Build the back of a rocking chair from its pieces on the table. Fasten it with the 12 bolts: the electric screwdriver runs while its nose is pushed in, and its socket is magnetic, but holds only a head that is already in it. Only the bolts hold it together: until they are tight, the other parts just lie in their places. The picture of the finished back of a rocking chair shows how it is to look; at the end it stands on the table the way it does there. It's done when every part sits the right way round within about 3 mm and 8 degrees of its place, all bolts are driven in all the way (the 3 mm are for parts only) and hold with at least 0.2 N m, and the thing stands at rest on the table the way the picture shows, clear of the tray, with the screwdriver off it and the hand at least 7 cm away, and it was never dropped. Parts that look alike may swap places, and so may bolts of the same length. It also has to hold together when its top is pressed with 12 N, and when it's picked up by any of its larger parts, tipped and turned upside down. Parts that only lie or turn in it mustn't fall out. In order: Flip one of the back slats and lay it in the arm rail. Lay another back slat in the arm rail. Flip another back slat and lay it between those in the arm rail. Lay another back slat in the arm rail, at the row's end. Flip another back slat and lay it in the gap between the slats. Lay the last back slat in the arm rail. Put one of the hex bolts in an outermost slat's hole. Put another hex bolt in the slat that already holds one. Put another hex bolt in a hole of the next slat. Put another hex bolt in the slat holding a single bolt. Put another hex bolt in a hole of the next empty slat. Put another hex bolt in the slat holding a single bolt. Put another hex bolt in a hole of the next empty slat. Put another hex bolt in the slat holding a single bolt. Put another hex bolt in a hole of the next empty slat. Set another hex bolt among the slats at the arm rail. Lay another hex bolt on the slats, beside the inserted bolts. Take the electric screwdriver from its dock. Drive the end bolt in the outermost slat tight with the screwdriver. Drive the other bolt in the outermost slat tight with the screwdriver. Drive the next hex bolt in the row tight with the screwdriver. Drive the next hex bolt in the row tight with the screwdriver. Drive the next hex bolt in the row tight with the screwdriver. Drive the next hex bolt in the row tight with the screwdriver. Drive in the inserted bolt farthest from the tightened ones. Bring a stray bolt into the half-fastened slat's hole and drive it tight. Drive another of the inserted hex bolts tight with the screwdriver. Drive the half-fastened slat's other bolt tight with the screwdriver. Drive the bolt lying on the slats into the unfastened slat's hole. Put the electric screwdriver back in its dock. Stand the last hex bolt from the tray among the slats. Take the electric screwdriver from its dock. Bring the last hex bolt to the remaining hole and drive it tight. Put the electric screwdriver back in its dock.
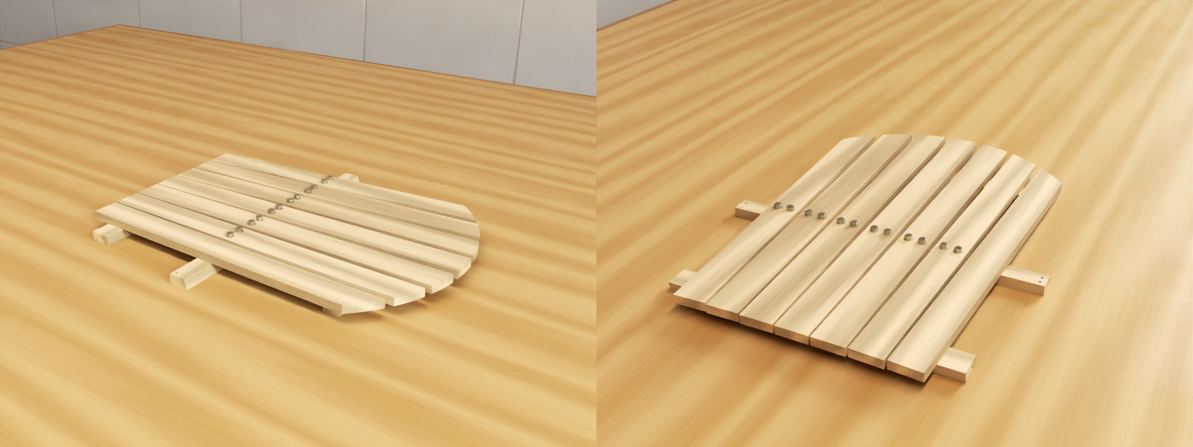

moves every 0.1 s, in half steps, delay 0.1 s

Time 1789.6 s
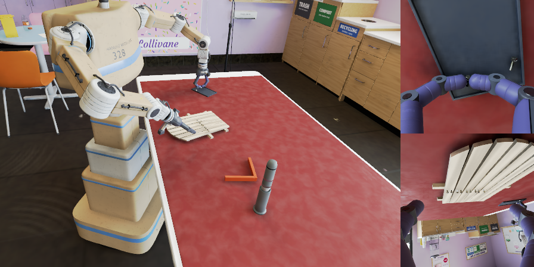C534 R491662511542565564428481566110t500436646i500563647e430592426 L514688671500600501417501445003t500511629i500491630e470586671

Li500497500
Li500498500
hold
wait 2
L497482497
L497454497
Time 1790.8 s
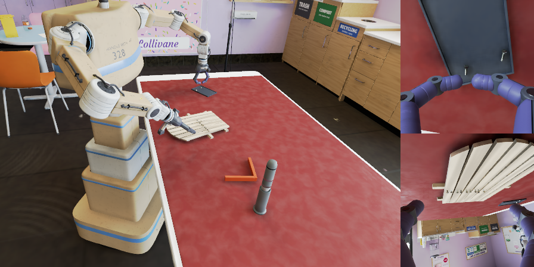C534 R491662511542565564428481566110t500436646i500563647e430592426 L513680671501600501417501445010t500513629i500487630e467582673

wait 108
Lt500499500i500501500
L496506499500506500500t500498500i500503499
L497522497500512500500t500497499i500505498
L499528498500512500500t500496498i500506497
L499524498500510500500t500500501i500499501
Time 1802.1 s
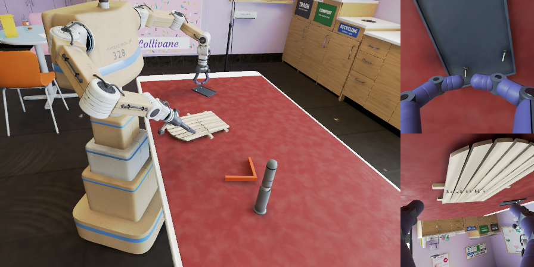C534 R491662511542565564428481566110t500436646i500563647e430592426 L513683671500600501415500448006t500512629i500489630e468583673

L498518500
L498514500
hold
L497500497t500501500
hold
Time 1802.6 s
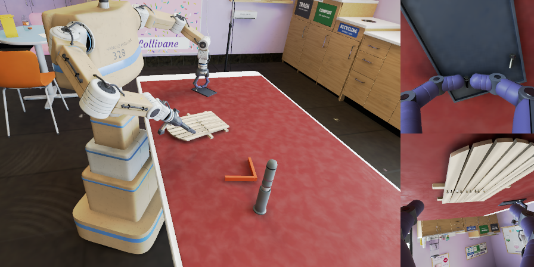C534 R491662511542565564428481566110t500436646i500563647e430592426 L513689671500600500412500452006t500511630i500489630e470586670

hold
L498496500
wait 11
L498496500
hold
hold
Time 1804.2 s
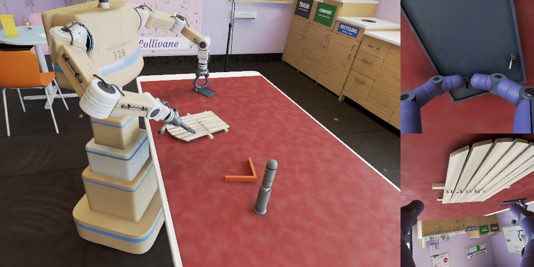C534 R491662511542565564428481566110t500436646i500563647e430592426 L513689671500600501412500452007t500512630i500489631e470586670

hold
hold
hold
hold
hold
hold
hold
hold
hold
hold
hold
hold
hold
hold
L498494500
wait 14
Lt500495500i500505500
hold
Lt500495500i500505500
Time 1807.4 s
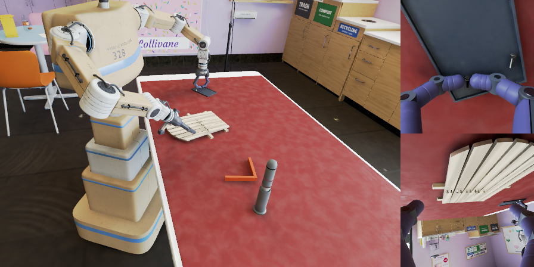C534 R491662511542565564428481566110t500436646i500563647e430592426 L513688671500600500412500452003t500510630i500490631e470586670

Lt500500499i500501499
Lt500499498i500503497
hold
Lt500498499i500504498
hold
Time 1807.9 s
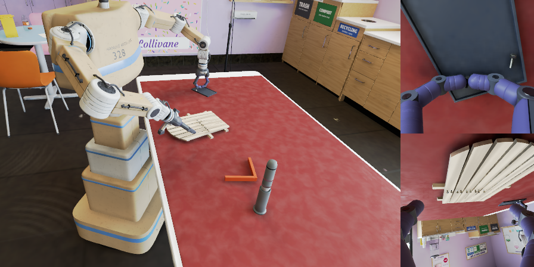C534 R491662511542565564428481566110t500436646i500563647e430592426 L514688671500600500412500452002t500509630i500491630e470586670

hold
hold
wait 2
L496492499t500496498i500506497
L496484499i500507497
L499478496t500495497
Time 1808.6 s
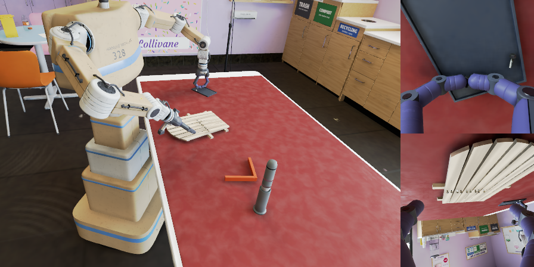C534 R491662511542565564428481566110t500436646i500563647e430592426 L513688671500600500412500452001t500509630i500492630e470586671

L503478488
L503484486500502500500
L502490492i500507496
hold
hold
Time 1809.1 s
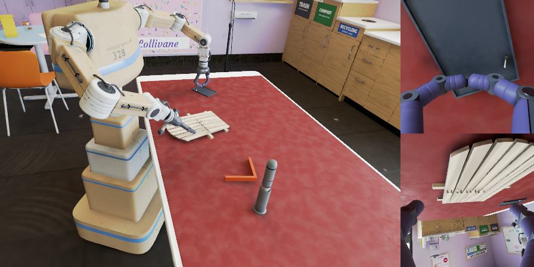C534 R491662511542565564428481566110t500436646i500563647e430592426 L514684670500600501412500453001t500509630i500492631e469584671

hold
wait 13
L496500501
L492508506500498500500
L492512508
L494512507
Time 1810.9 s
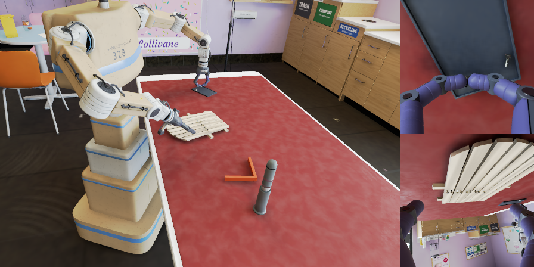C534 R491662511542565564428481566110t500436646i500563647e430592426 L514686671500600500412500452001t500509630i500492631e469585671

L496510501
hold
hold
hold
L498496500
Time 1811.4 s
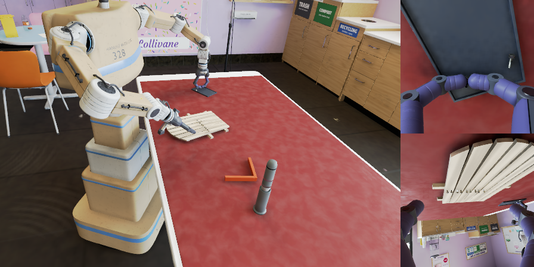C534 R491662511542565564428481566110t500436646i500563647e430592426 L513688671500600500412500452001t500509630i500492631e470586671

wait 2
Lt500497498i500505497
Lt500499499i500502499
Lt500501500i500499500
Lt500503500i500497500
hold
Li500497500
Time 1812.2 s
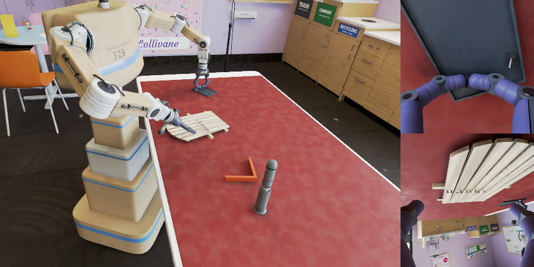C534 R491662511542565564428481566110t500436646i500563647e430592426 L513688671500600500412500452003t500510630i500491631e470586671

hold
hold
L498490500
L499464498
L499444498
L496458499
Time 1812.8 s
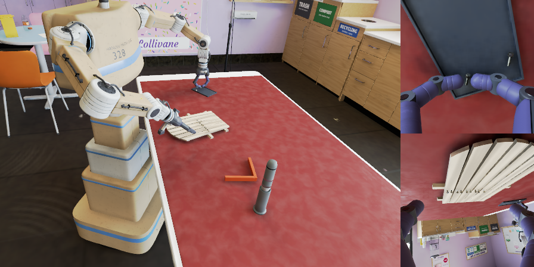C534 R491663511542565564428481566110t500436646i500563647e430592426 L514685671500600500412500452008t500512630i500488631e469585672

hold
hold
hold
L499496498
hold
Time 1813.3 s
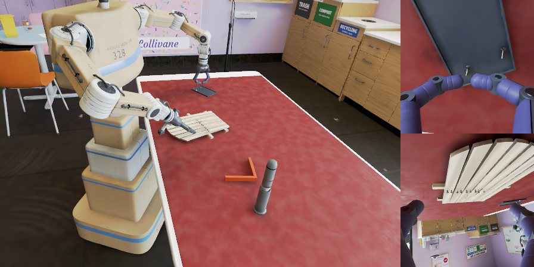C534 R491662511542565564428481566110t500436646i500563647e430592426 L514680671500600500412500452008t500512630i500488631e468582673

hold
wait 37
L496498499498518500500
L494500499498538500500
L494500499500534500500
hold
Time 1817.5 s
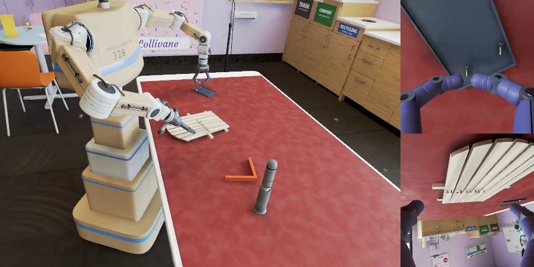C534 R491662511542565564428481566110t500436646i500563647e430592426 L513681671500600499406500467008t500512630i500488631e468582673

hold
hold
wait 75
L496500499
L496516499e509504490
L496532501
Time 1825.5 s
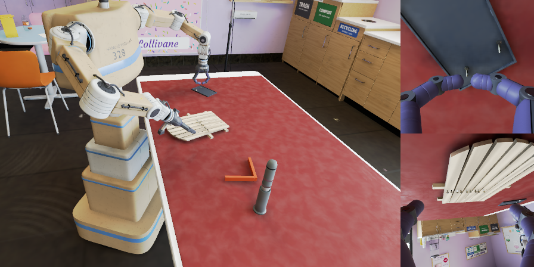C534 R491662511542565564428481566110t500436646i500563647e430592426 L513682671500600500405500470008t500512630i500488631e468582673

L498532501
L498522500
L496508499
L496500499
hold
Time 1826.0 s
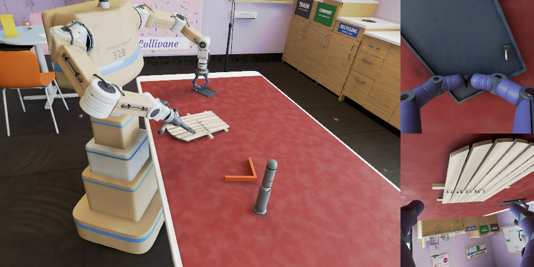C534 R491663511542565564428481566110t500436646i500563647e430591426 L513688671499600500405499470008t500512630i500488631e470585670

hold
hold
hold
hold
hold
hold
hold
hold
hold
hold
hold
hold
L499496498
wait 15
Lt500498500i500502500
Lt500494500i500505500
Li500505500
Lt500495500i500505500
Lt500500499i500503498
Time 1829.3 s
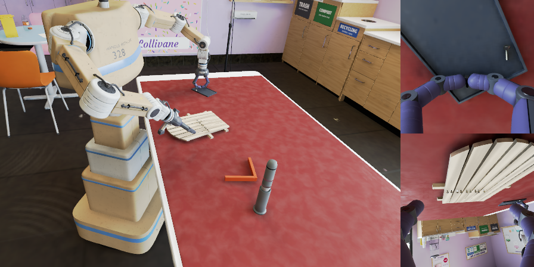C534 R491662511542565564428481566110t500436646i500563647e430591426 L513688671500600500405500470001t500508631i500491631e470585670

L499496498t500500498
Li500503497
Lt500498499i500504498
hold
L496496499
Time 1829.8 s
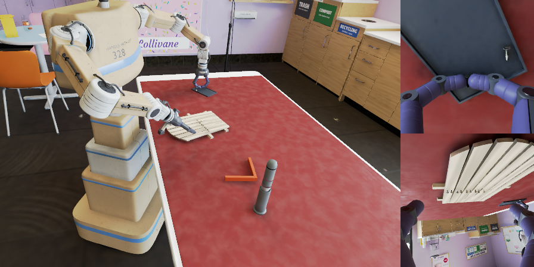C534 R491662511542565564428481566110t500436646i500563647e430591426 L513688671500600500405500470001t500509630i500491631e470585670

hold
hold
hold
hold
Lt500497498i500505497
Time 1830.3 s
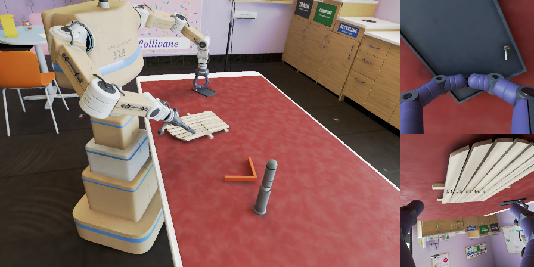C534 R491662511542565564428481566110t500436646i500563647e430591426 L513688671500600500405500470001t500509630i500491631e470585671

L499488498t500495497i500507496
L499482496
L501480490
L502482486
L501488490
L499492496
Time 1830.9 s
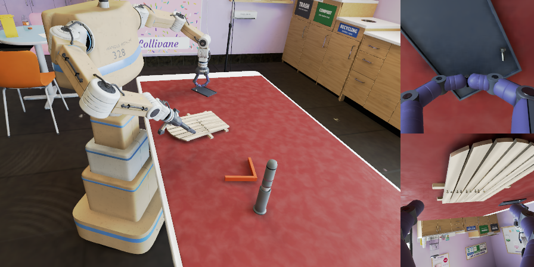C534 R491662511542565564428481566110t500436646i500563647e430591426 L514685670500600500405500470001t500509630i500491631e469584671

hold
hold
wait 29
L496500499
L496506501500500498500
L498512501
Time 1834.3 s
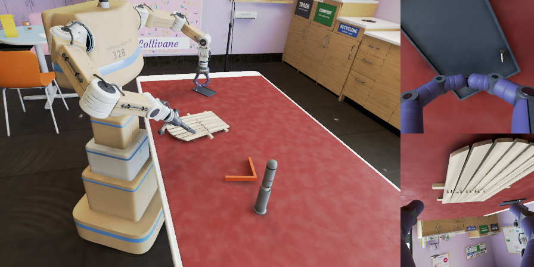C534 R491662511542565564428481566110t500436646i500563647e430591426 L514685669500600500405500470001t500509630i500491631e470584671

L500512500
L498508500
hold
hold
hold
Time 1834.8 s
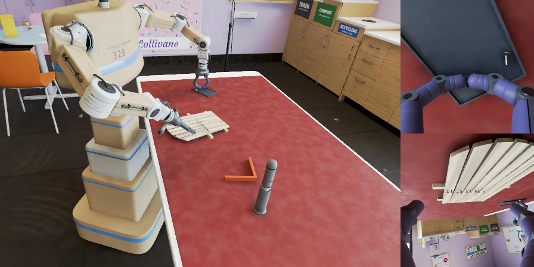C534 R491662511542565564428481566110t500436646i500563647e430591426 L514688670500600500405500470001t500509630i500491631e470585670

hold
L499496498
hold
Lt500497498i500504497
Lt500499500i500501500
Lt500502500i500498500
Lt500504500i500496500
Lt500505500i500496500
Lt500503500
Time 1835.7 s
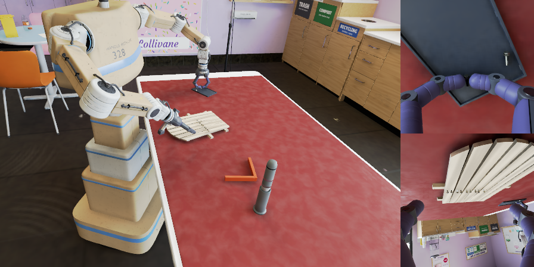C534 R491662511542565564428481566110t500436646i500563647e430591426 L514688670500600500405500470006t500511630i500489631e470585670

hold
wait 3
L498486500
L498460500
L496446499
L496464499
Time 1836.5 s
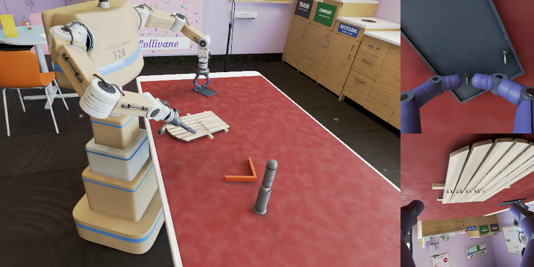C534 R491662511542565564428481566110t500436646i500563647e430591426 L514685670501600500405501470010t500513630i500487631e469584672

hold
L499496498
hold
hold
hold
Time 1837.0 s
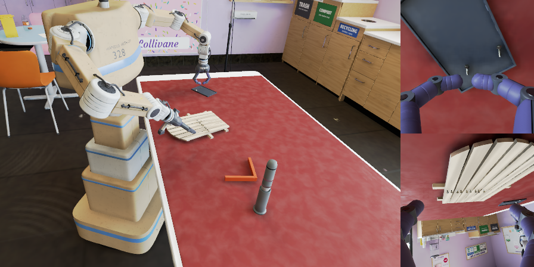C534 R491662511542565564428481566110t500436646i500563647e430591426 L514681670500600500405500470010t500513630i500487631e468582673

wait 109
L498500500t500499500i500501500
L498514500
L497526497
L497526497
L499520498
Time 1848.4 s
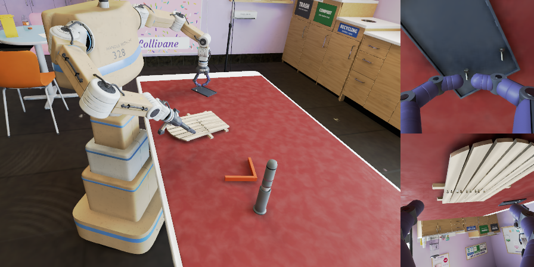C534 R491662511542565564428481566110t500436646i500563647e430591426 L514685670500600500405500470008t500513630i500488631e469583672

L498514500
L498510500
hold
hold
hold
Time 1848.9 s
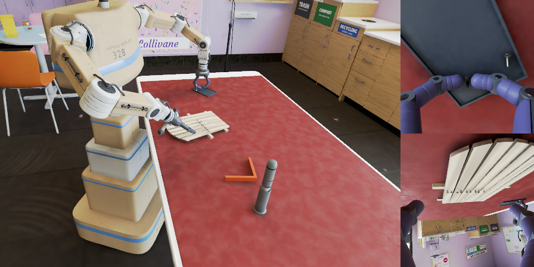C534 R491662511542565564428481566110t500436646i500563647e430591426 L514688670500600500405500470008t500513630i500488631e470586670

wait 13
L497496497
hold
hold
L498496500
hold
hold
hold
hold
hold
hold
hold
hold
hold
hold
hold
Lt500495500i500506500
hold
Lt500495500
Lt500500499i500502498
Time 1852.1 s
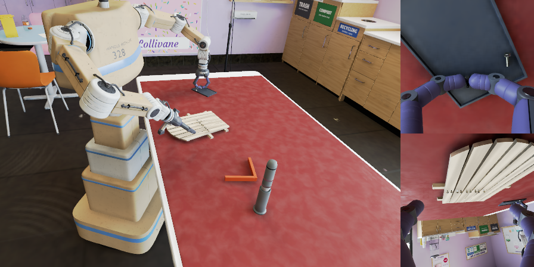C534 R491662511542565564428481566110t500436646i500563647e430591426 L514688669500600500405500470002t500509631i500491632e470586670

Lt500499498i500504497
hold
Lt500498499
hold
hold
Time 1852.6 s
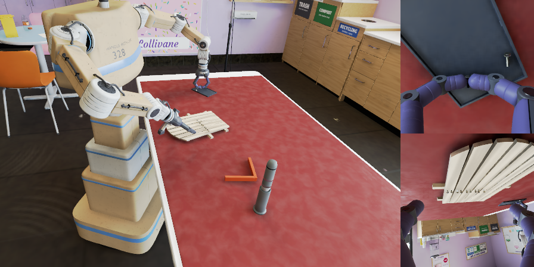C534 R491662511542565564428481566110t500436646i500563647e430591426 L514688669500600500405500470001t500510630i500492631e470586670

hold
hold
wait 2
L499494498t500497499i500505498
L496478499t500496498i500507497
L496462501i500507496
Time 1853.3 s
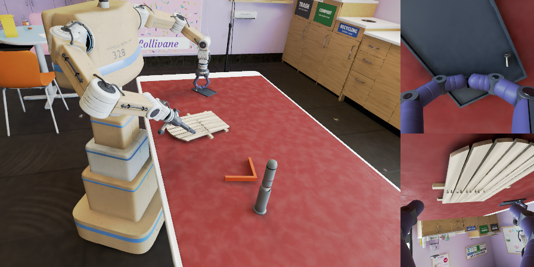C534 R491662511542565564428481566110t500436646i500563647e430591426 L514688669500600500405500470001t500510630i500492631e470586670

L496468501t500495497
L497484497
hold
hold
hold
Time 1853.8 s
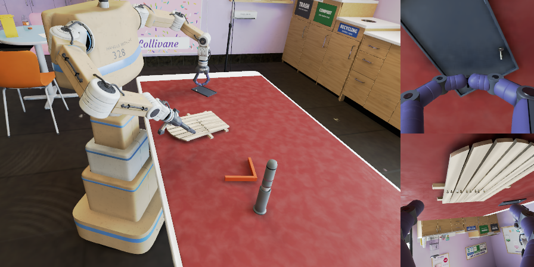C534 R491662511542565564428481566110t500436646i500563647e430591426 L514683669501600500405501470001t500509630i500492631e469583672

hold
L496496499
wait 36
L497496495
L498496491498500500500
L498496485497500497500
L498496477493498496500
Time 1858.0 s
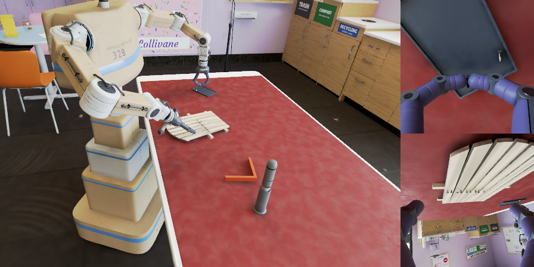C534 R491662511542565564428481566110t500436646i500563647e430591426 L514683668501600499405500470001t500509630i500492631e469583672

L495494470489498493500
L495492464487498493500
L496490460487498493500
L494492457487498493500
L494494459485498492500
